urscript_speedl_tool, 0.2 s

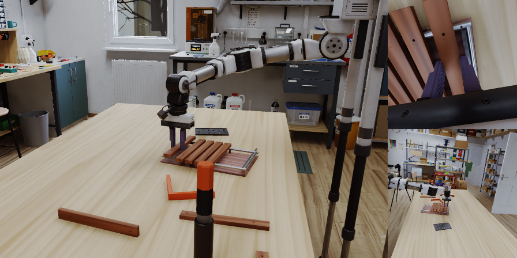R -52 441 1241, 0 100 0, -92 0 38, 25. Base. Camera 494, 0 29 96, 100 -1 0

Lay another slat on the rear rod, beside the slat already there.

speedl(in_tool([0.001, 0.003, 0.021, 0.00, 0.00, 0.00]), a=5)
rq_move(255)
set_base([0.000, 0.000, 0.00])
